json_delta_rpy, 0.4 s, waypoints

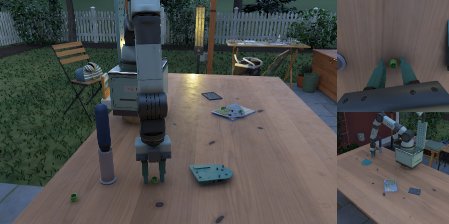R 137 -476 779, 1 0 -100, 96 27 1, 36. Camera 261 -1102 1241, -12 92 -38, 99 13 0

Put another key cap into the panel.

{"arm": {"position": {"x": 0.1, "y": 0.1, "z": 1.0}, "grip": 0.09}}
